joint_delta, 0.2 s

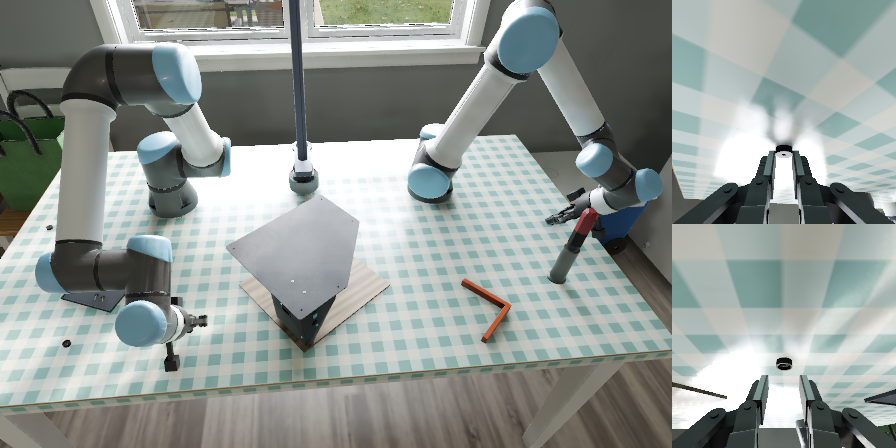R joints -1 33 92 90 90 -1, 557 -295 800, -58 -1 -81, 0 -100 1, 32. L joints -66 21 117 108 110 -31, 264 753 787, -50 -29 -81, 50 -87 0, 17. Camera 1165 -8 1638, -74 7 -67, 9 100 1

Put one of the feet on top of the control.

R500506505513500500500 L500500500500500500493
